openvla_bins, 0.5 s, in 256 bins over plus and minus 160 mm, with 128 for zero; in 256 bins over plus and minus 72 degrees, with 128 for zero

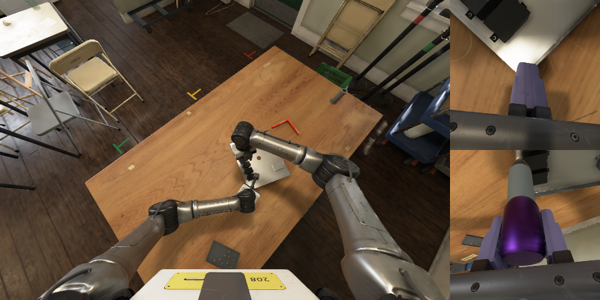R 94 39 711, 15 58 80, 93 -36 9, 36. L 139 208 803, 28 -7 96, 82 53 -21, 0. Base. Head 0 69. Camera 884, 0 -36 -93

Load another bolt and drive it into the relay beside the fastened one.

128 128 128 128 128 128 73 164 105 141 128 128 129 1 128 128 128 128 128
